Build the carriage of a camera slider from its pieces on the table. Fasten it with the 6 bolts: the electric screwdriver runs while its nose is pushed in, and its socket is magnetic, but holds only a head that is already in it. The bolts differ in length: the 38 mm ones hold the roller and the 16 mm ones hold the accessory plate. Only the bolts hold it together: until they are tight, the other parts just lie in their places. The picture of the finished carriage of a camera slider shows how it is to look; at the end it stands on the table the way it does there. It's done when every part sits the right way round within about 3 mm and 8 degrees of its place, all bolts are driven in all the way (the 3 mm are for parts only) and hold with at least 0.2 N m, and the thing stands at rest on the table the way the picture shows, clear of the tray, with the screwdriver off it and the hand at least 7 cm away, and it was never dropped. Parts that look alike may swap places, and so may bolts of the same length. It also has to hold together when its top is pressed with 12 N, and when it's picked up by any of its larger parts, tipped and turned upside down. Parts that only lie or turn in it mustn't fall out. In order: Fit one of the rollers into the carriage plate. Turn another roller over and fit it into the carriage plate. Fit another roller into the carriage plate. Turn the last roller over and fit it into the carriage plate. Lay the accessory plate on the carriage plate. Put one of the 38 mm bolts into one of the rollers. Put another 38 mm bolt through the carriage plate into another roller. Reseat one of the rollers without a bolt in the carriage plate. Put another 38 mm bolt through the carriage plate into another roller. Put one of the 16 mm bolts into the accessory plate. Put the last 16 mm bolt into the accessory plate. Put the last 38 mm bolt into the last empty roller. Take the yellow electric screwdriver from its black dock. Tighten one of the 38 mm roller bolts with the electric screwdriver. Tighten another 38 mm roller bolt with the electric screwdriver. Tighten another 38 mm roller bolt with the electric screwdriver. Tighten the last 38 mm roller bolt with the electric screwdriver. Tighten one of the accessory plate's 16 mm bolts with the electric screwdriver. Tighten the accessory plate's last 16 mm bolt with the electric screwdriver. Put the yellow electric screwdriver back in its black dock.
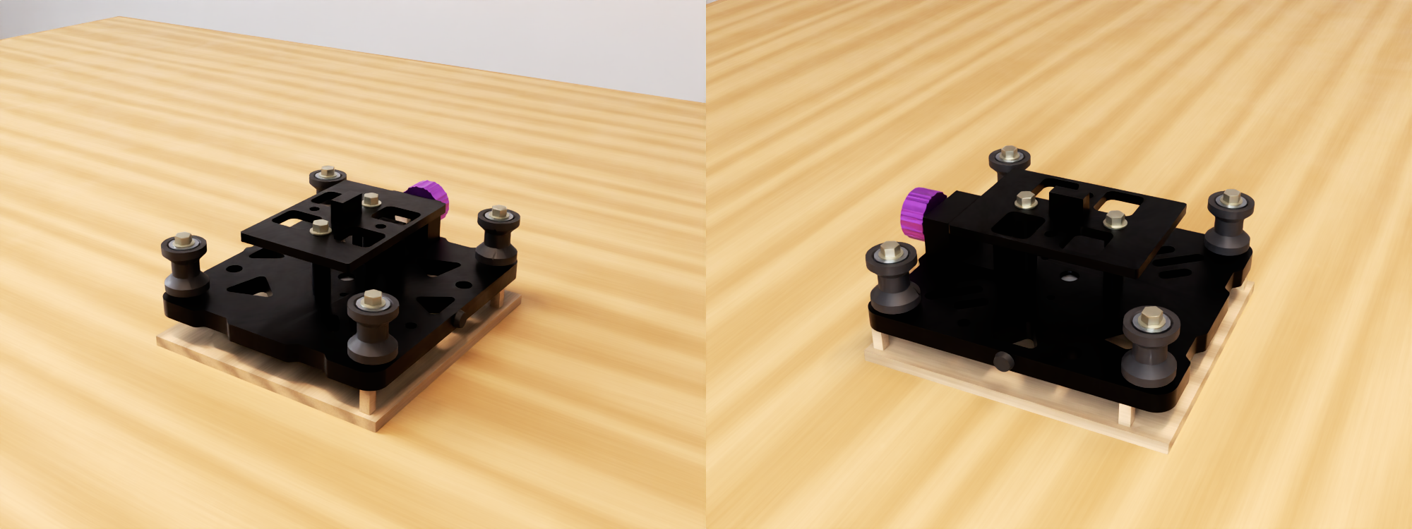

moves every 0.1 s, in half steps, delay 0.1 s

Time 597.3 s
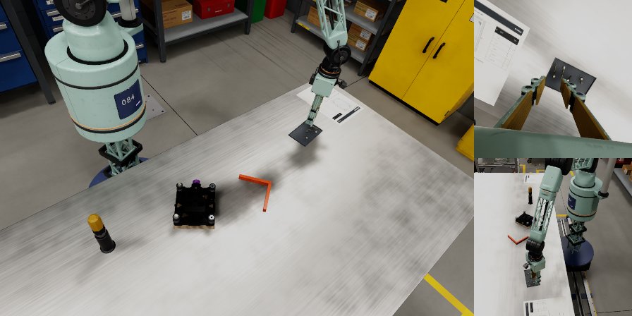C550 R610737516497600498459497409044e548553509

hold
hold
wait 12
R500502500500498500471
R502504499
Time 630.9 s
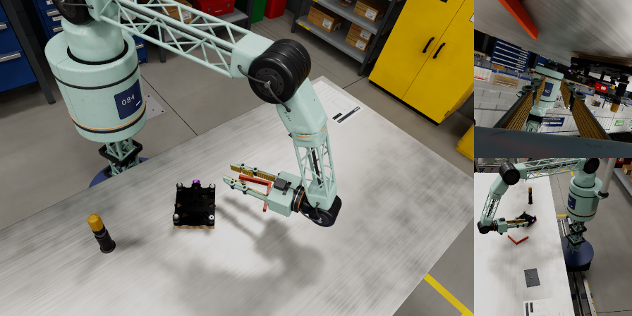C550 R519723417413519545458521411044e537606409

R541502536517482470500
R540504534517482470500
R539504530517480470500
R537504527518480472500
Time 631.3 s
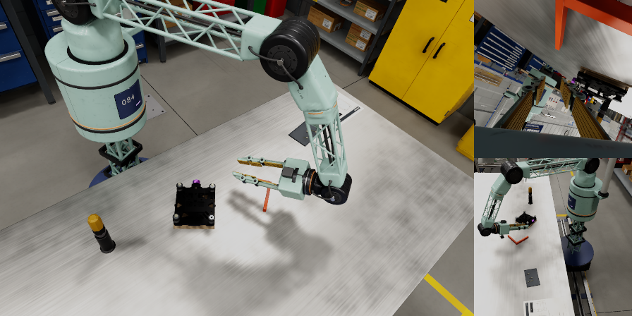C550 R527724424413532537477539411044e542597420

R537502527518480472500
R535500526518480472500
R534502528520478473500
R534502528520478473500
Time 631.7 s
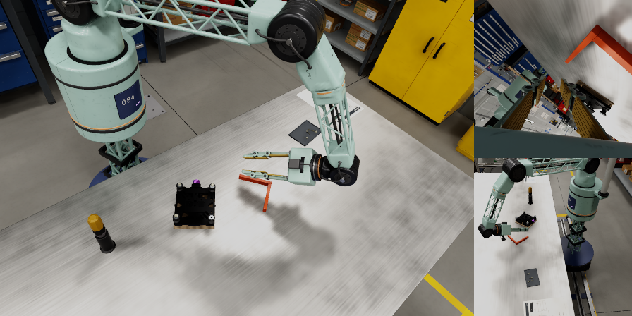C550 R535725430415544529499553415044e546590429

R533504526518476474500
R533502526518476474500
R534502528519476476500
R532504529517476477500
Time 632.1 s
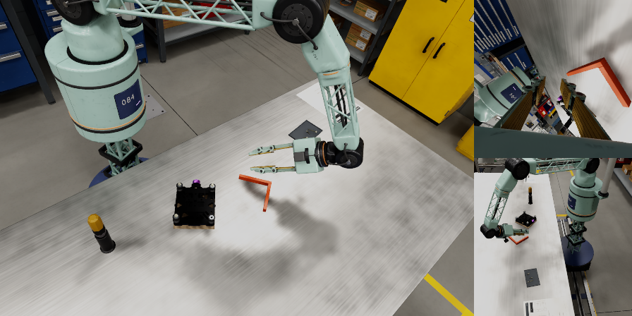C550 R542726435419555521523563426044e548582437

R532504529517476477500
R532504529517474477500
R532504529520472478500
R529500528518472479500
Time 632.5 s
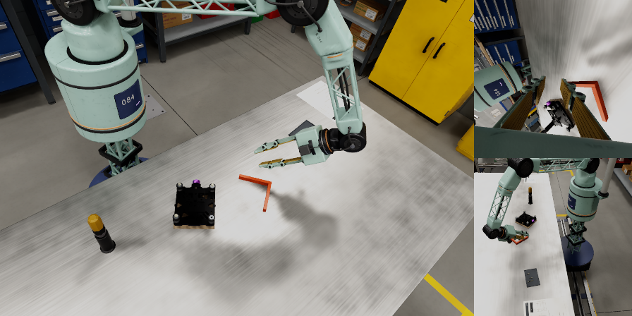C550 R549727441425564515545566441044e549575446

R529500526518472479500
R529500526516472479500
R529500528517472481500
R531500527517472481500
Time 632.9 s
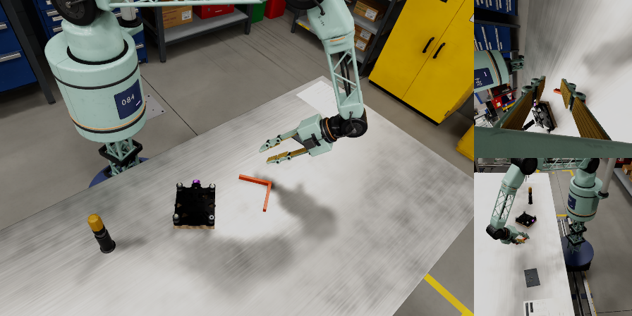C550 R555727447432573509565565461044e549568453

R529502526517470481500
R529502526517470481500
R529502526515470482500
R528504524515470482500
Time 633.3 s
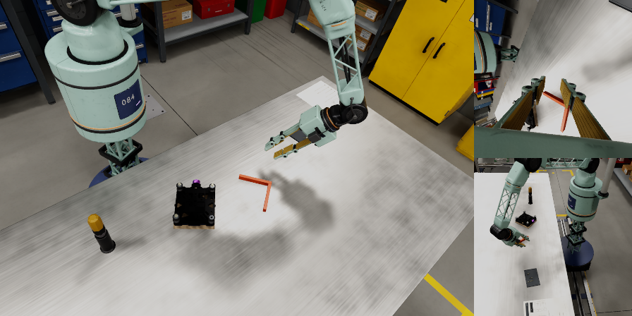C550 R562728453440580504579560485044e549563460

R529502528515470482500
R531500527513468483500
R529500526512468485500
R527500528512468485500
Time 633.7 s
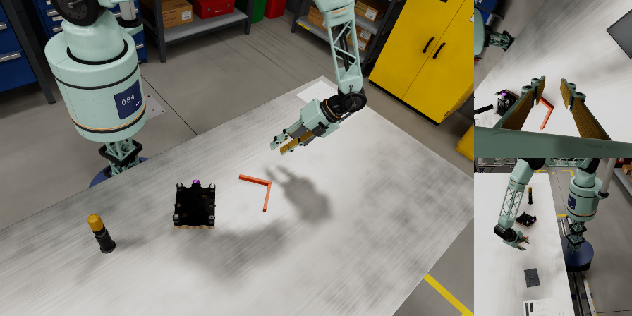C550 R568728458449586500586551509044e549557467

R529502526512468485500
R530502523512468485500
R532504524512468485500
R533502526512468485500
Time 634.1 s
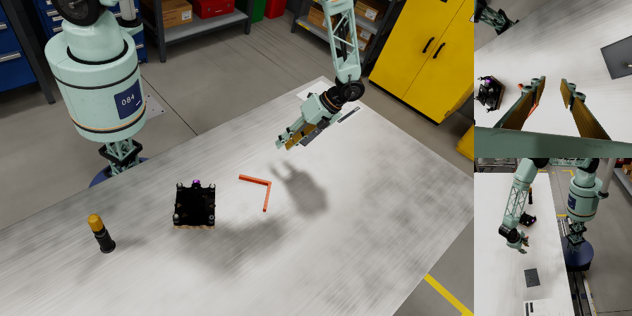C550 R574729463458591497585541533044e548553473

R530502525510468486500
R530502525508468486500
R529500526508468486500
R530500525508468486500
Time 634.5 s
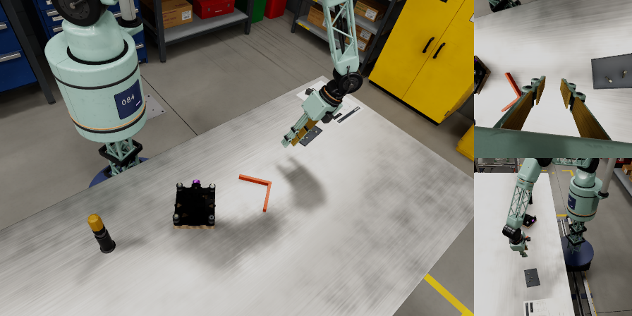C550 R581729469467594494578530555044e548550478

R532502524508470486500
R534502528507470489500
R533502531507468489500
R531502533506468487500
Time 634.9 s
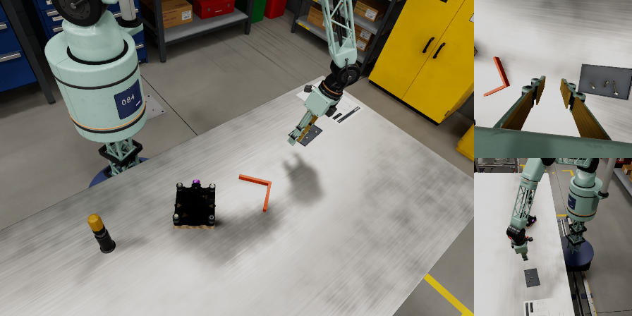C550 R588730475476597493565521573044e547548484

R531502533504470488500
R534502534504470488500
R535500532504470488500
R534500530504470488500
